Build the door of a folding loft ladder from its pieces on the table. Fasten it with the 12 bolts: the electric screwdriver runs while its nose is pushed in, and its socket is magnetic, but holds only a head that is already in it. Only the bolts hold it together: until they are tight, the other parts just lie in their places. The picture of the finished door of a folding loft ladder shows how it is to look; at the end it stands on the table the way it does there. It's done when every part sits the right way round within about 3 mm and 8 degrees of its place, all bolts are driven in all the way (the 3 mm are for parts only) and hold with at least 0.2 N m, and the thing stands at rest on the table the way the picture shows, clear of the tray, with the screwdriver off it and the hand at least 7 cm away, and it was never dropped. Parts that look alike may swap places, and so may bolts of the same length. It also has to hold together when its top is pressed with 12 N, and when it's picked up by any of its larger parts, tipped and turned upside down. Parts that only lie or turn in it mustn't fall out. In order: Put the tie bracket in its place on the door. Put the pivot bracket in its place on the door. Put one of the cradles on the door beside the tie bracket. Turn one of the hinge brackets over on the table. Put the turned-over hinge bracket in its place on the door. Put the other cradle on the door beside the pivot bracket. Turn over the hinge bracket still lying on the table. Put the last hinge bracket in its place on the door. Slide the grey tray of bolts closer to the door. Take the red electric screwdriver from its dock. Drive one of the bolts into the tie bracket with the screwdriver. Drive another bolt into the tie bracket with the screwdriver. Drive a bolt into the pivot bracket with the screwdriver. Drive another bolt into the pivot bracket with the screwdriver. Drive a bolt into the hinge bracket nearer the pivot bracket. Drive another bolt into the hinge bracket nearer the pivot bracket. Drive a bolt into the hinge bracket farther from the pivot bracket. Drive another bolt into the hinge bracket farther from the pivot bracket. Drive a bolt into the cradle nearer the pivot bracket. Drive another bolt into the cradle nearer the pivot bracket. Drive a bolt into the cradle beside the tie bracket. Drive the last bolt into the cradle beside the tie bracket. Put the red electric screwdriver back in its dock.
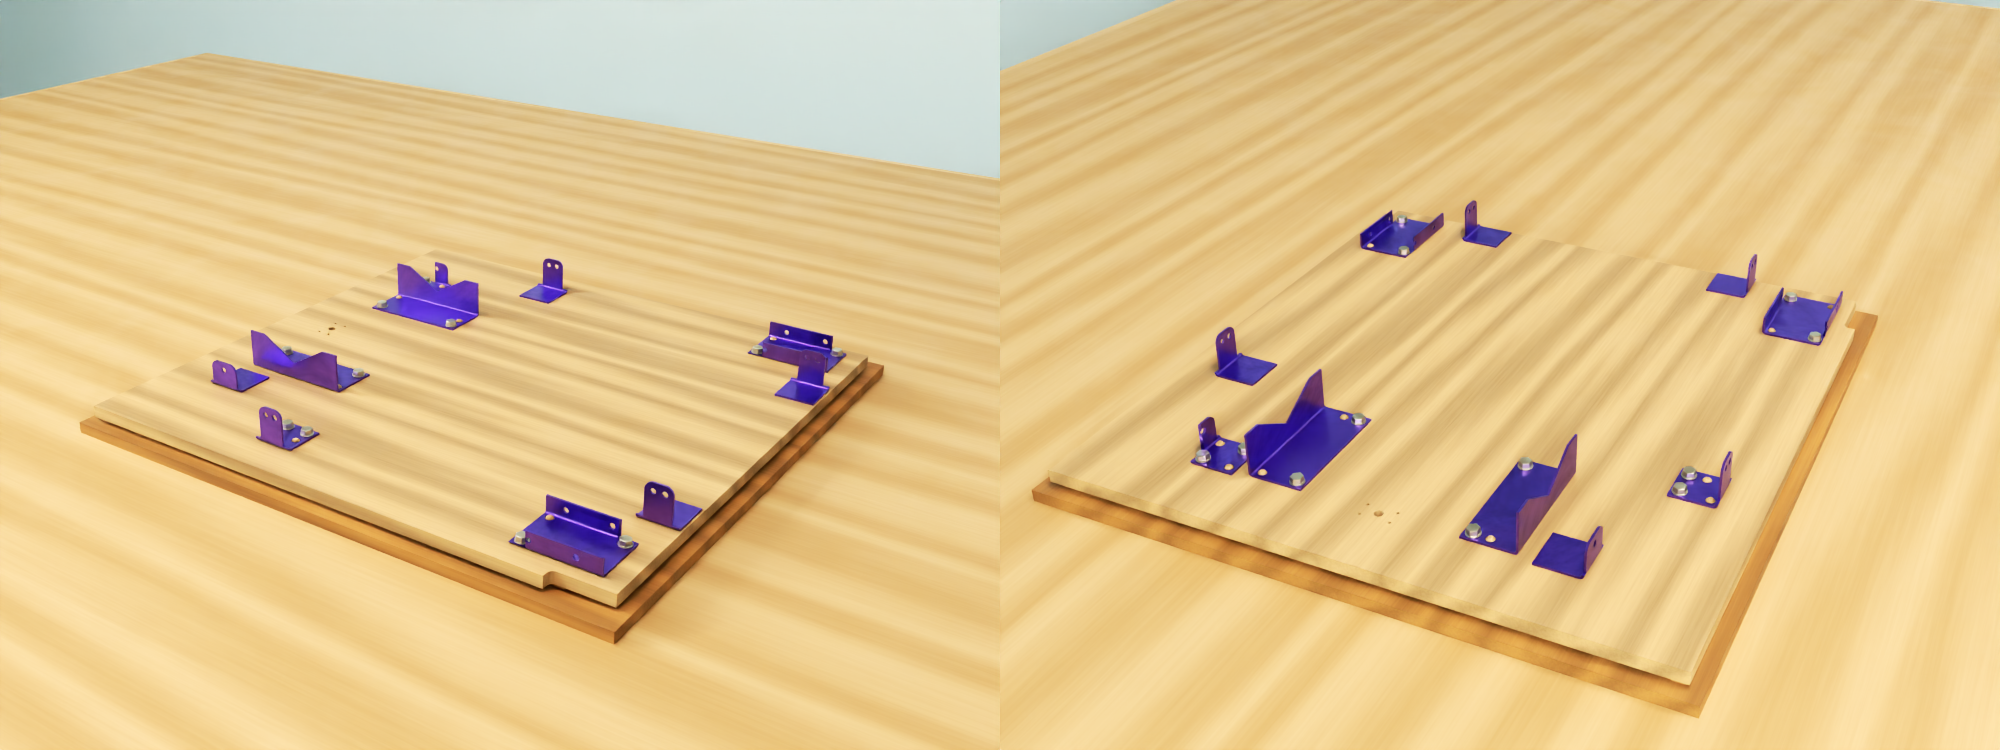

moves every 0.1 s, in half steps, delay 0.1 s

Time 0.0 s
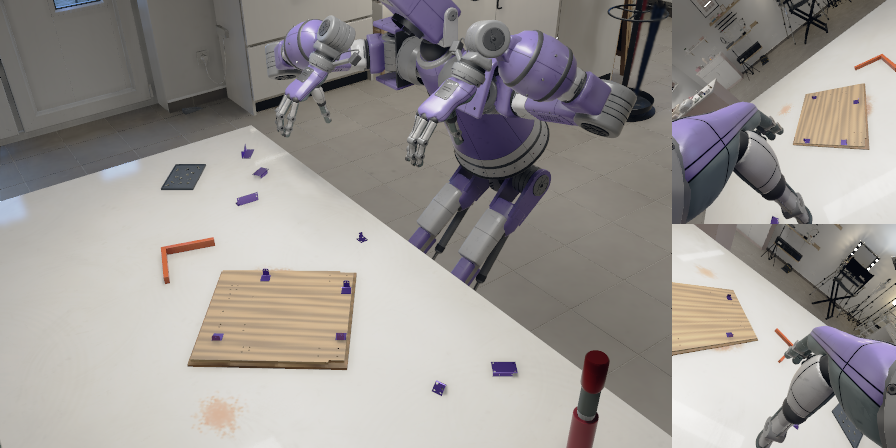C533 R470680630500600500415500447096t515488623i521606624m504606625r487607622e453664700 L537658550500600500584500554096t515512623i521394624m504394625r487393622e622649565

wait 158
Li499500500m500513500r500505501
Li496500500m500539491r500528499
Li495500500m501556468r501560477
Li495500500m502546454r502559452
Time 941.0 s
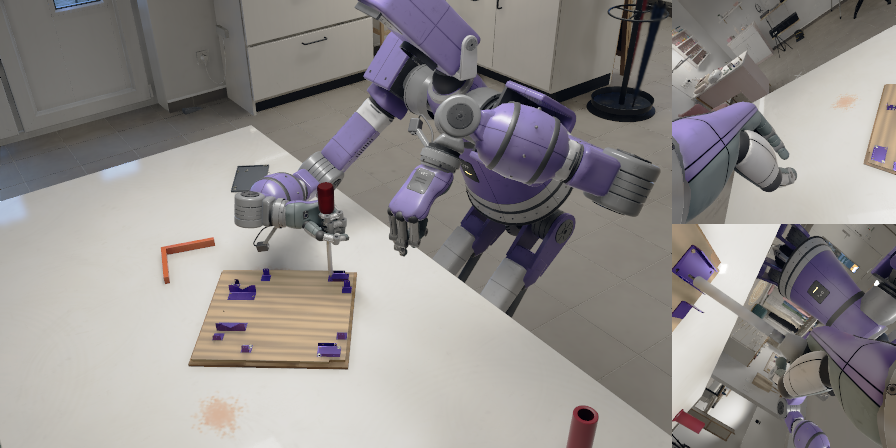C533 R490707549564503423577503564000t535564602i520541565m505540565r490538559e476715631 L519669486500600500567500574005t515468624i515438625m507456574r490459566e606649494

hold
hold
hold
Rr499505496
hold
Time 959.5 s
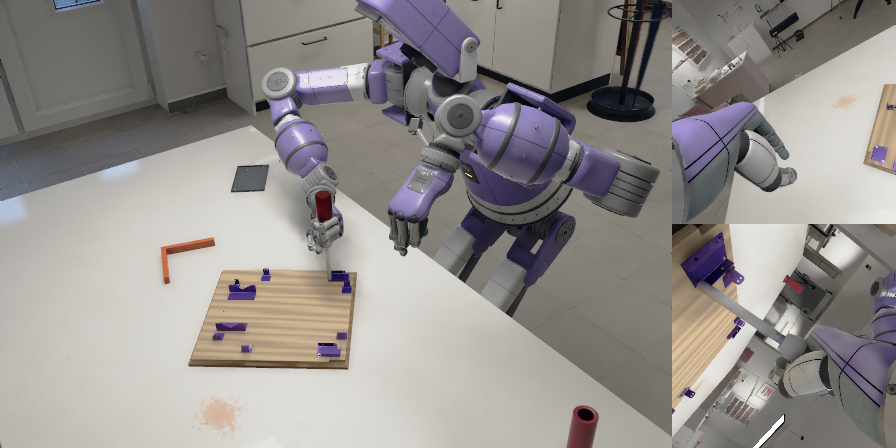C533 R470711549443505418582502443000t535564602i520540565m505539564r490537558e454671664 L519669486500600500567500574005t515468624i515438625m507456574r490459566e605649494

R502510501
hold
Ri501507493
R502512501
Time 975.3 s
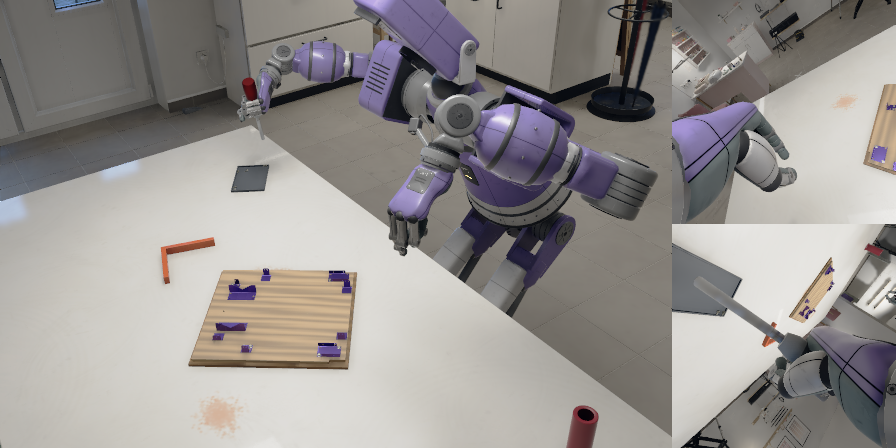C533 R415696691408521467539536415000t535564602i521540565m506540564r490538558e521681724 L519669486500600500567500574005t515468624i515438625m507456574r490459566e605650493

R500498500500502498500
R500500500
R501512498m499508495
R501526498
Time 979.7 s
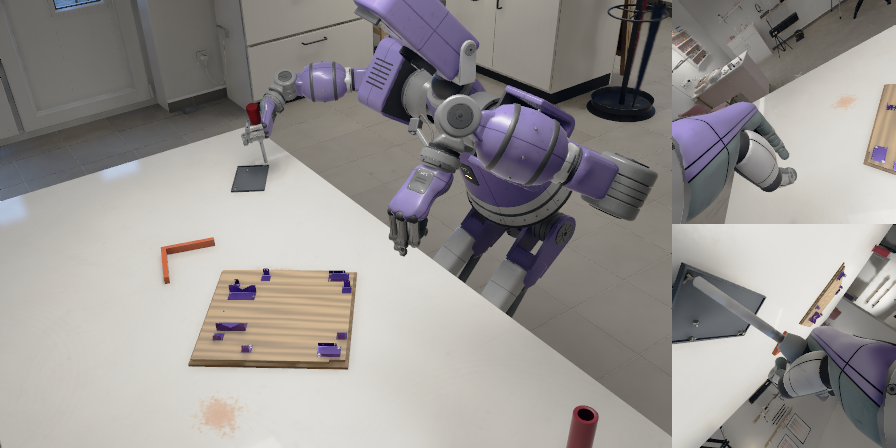C533 R415714692408519466538533414000t535564602i521540565m505540564r490538558e522689722 L519669486500600500567500574005t515468624i515438625m507456574r490459566e605650493

R510490524479498507500
R510490524479498509500
R510492524478498509500
R509492522477498507500
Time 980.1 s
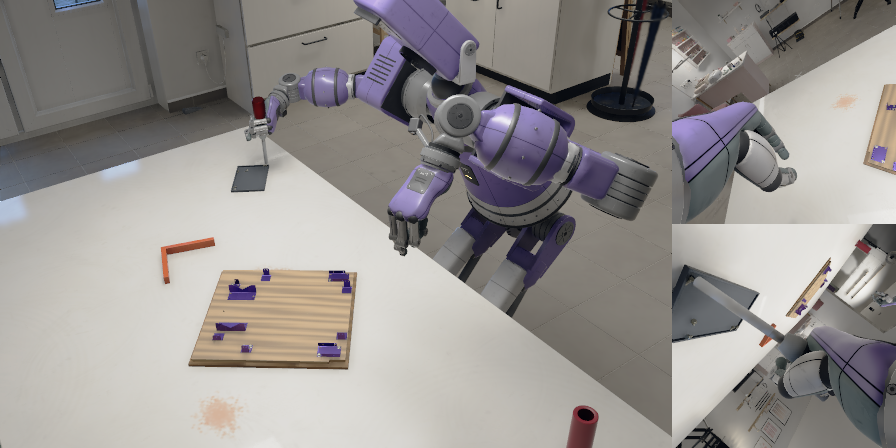C533 R418712697407507463538522410000t535564602i520540565m505540564r490538558e523695720 L519669486500600500567500574005t515468624i515438625m507456574r490459566e605650493

R509494521481498506500
R508496519485498506500m501508495
R505502511490500502500i501506493
R501506504
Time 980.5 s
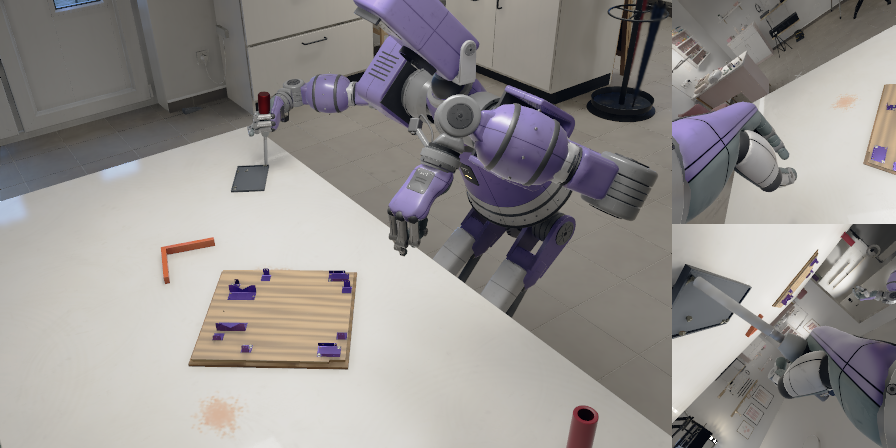C533 R420711702408497461539511408000t535564602i520541565m505540564r490538558e521699718 L519669486500600500567500574005t515468624i515438625m507456574r490459566e605650493

R500506500
R500504498
R493504497
R485504497500502500500
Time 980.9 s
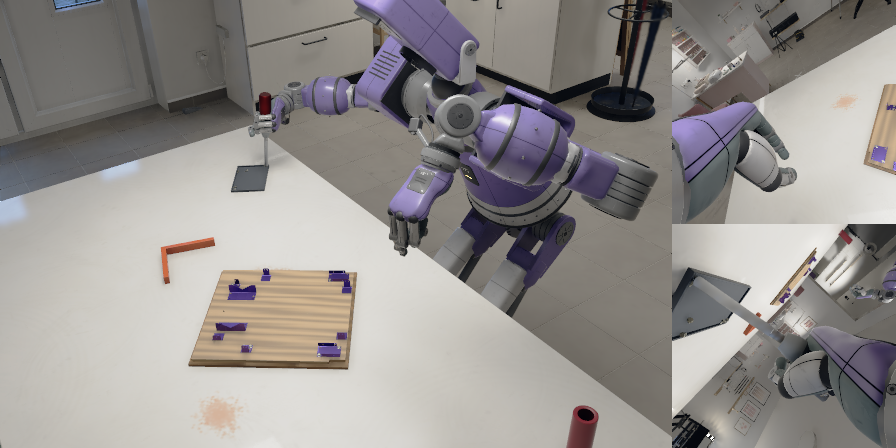C533 R420712702408496461538509408000t535564602i520540565m506540564r490538558e521700717 L519669486500600500567500574005t515468624i515438625m507456574r490459566e605650493

R475502500500504500500
R469502501500504500500m499508495
R467502501500504500500
R468502503500506500500r499504497
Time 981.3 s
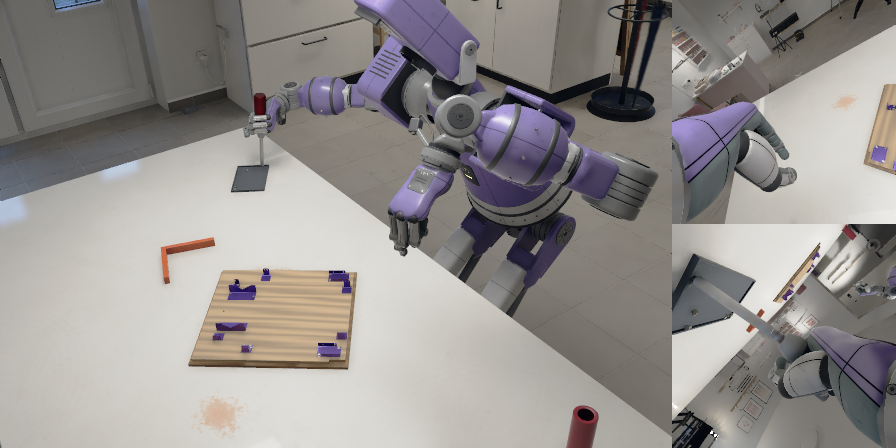C533 R415712702407496463537509407000t535564602i520540565m506540564r490538558e518699717 L519669486500600500567500574005t515468624i515438625m507456574r490459566e605650493

R468502503
R468502505500504502500
R470502505500504502500
R471502507500506502500
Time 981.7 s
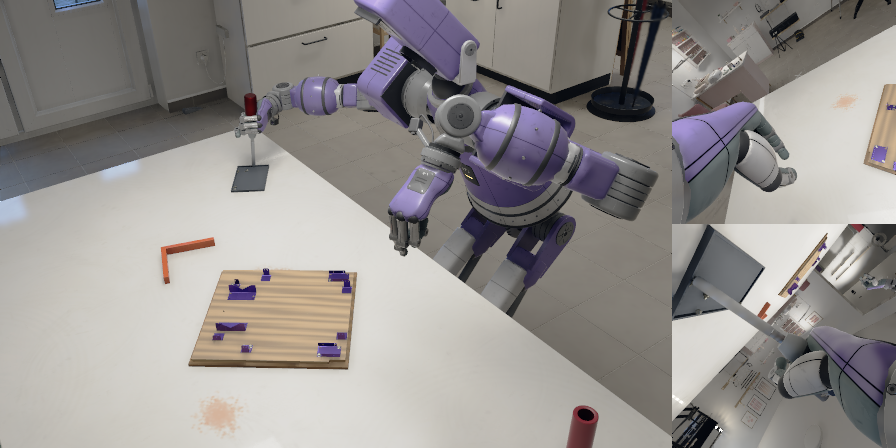C533 R409712703406496466534509406000t535564602i520540565m505540564r490538558e512698716 L519669486500600500567500574005t515468624i515438625m507456574r490459566e605650493

R473502506
R477502505m501508495r500504497
R480502503500502502500
R484502502
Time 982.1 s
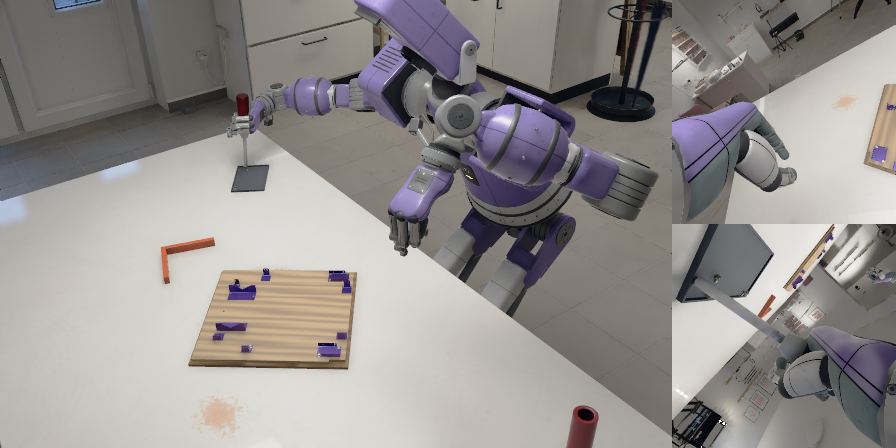C533 R403712704405496468531509405000t535564602i520540565m505540564r490538558e507698715 L519669486500600500567500574005t515468624i515438625m507456574r490459566e605650493

R488502501
R490500500
hold
R498496500
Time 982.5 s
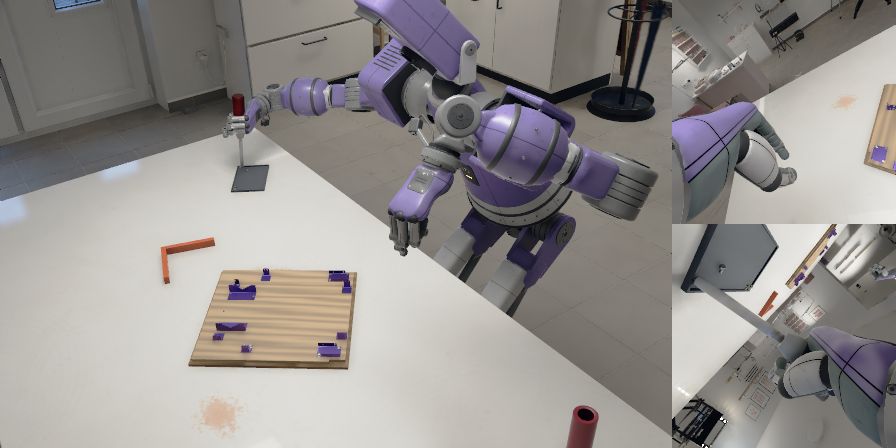C533 R400712704405496469531509405000t535564602i520540565m506540564r490538558e504697714 L519669486500600500567500574005t515468624i515438625m507456574r490459566e605650493

R505492497503496503500
R513488493506490507500
R528492481512478516500
R547498471520464526500m499507495
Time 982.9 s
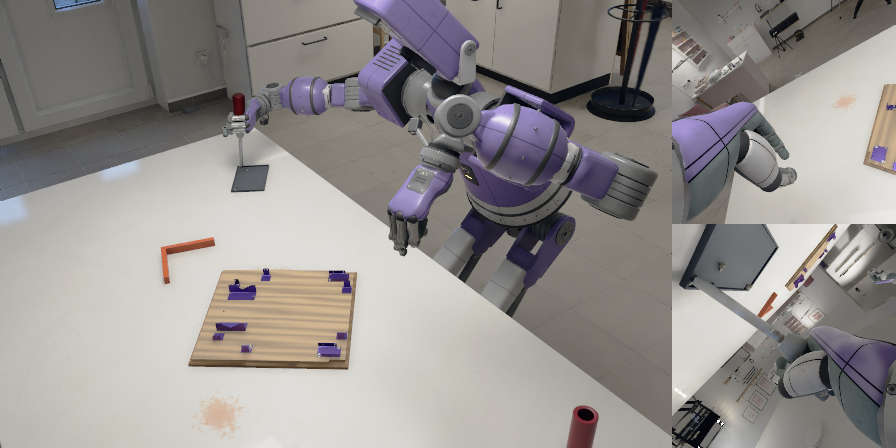C533 R401711703406495466533511406000t535564602i520540565m506540564r490538558e504697714 L519669486500600500567500574005t515468624i515438625m507456574r490459566e605650493

R556504467524456531500
R556504467526454531500r500504496
R558512466532454532500
R558518468536456531500
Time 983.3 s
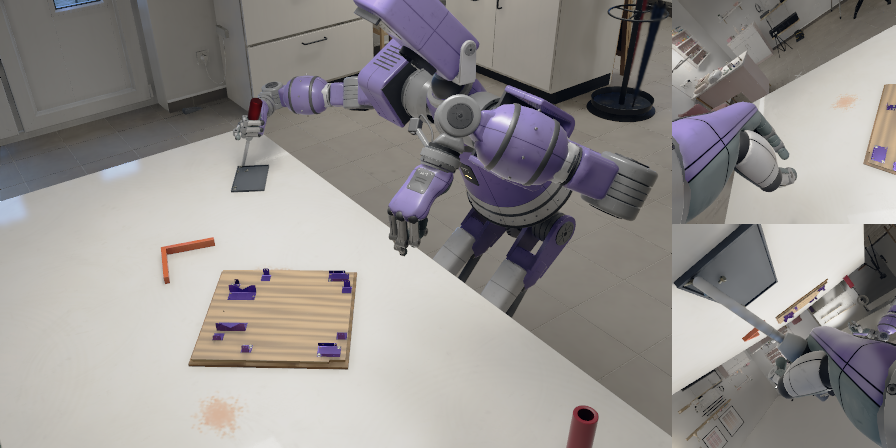C533 R412711696421484440552534422000t535564602i520540565m505540564r490538558e503696714 L519669486500600500567500574005t515468624i515438625m507456574r490459566e605650493

R555522471537458526500
R550522470536460524500
R540520476529470520500
R527516483524480513500
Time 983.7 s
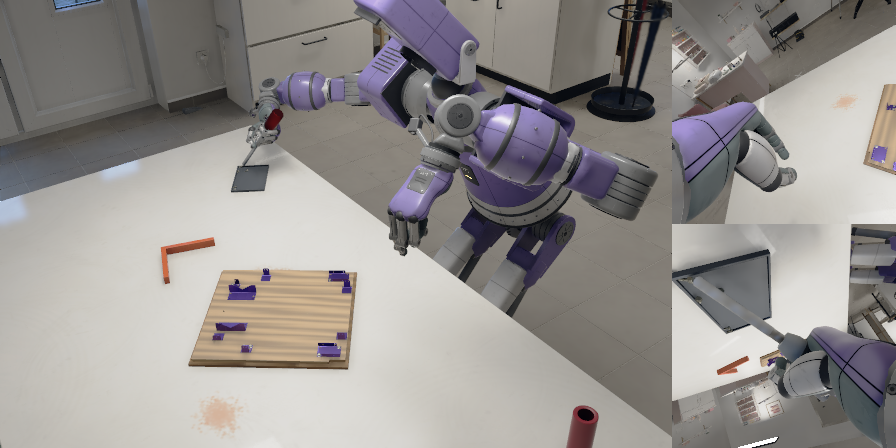C533 R425716688447488416561563452000t535564602i520540565m505540564r490537558e504693716 L519669486500600500567500574005t515468624i515438625m507456574r490459566e605650493

R518514490518486508500m501508495
R512514491516490507500
R511514493516492507500r499504497
R511514493516494507500
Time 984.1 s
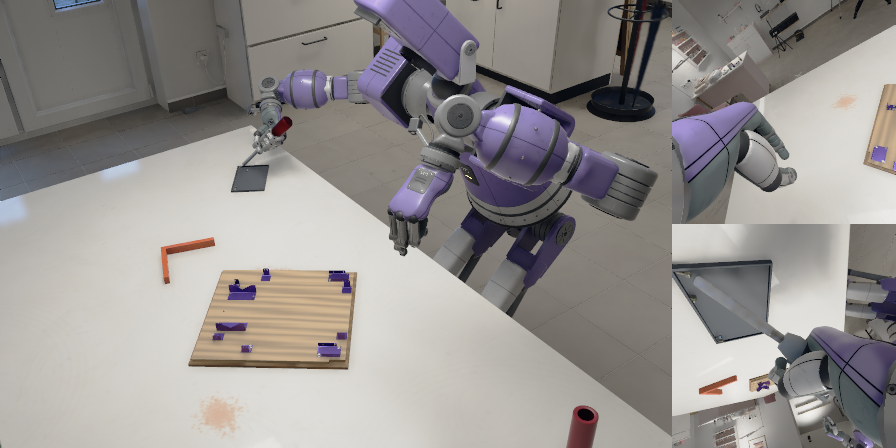C533 R430720685457496410560573468000t535564602i520540565m506540564r490537558e507692717 L519669486500600500567500574005t515468624i515438625m507456574r490459566e605650493

R511512493515494505500
R513512493515492505500
R511512493515492505500
R511514493516492507500
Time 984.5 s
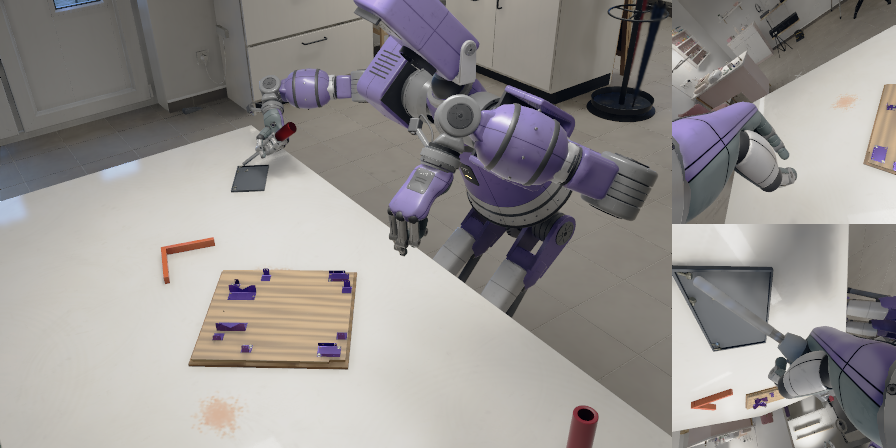C533 R432723684462504408558579480000t535564602i520540565m506540564r490538558e509692718 L519669486500600500567500574005t515468624i515438625m507456574r490459566e605650493

R513512493516492507500m499508495
R513512493513494505500
R513514495515494505500
R511514495516492507500
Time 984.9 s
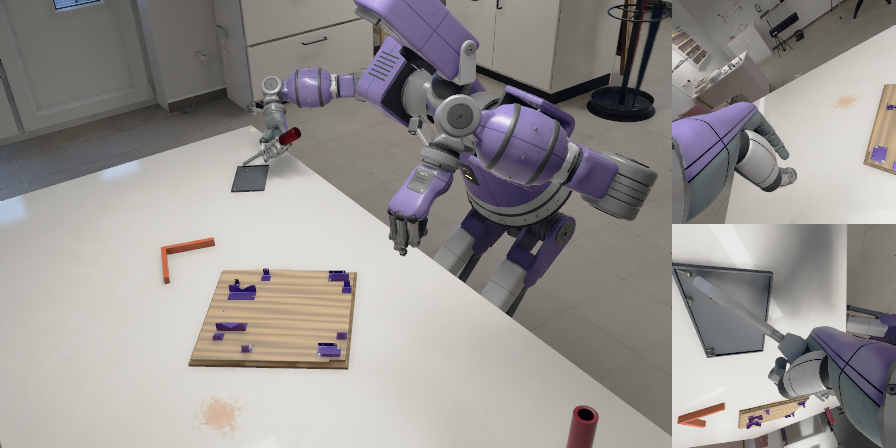C533 R435726682466512407554583491000t535564602i520540565m505540564r490538559e512692719 L519669486500600500567500574005t515468624i515438625m507456574r490459566e605650493

R511512495513492505500
R507508496509494504500r500504496
R505504497
R501502498504500499500
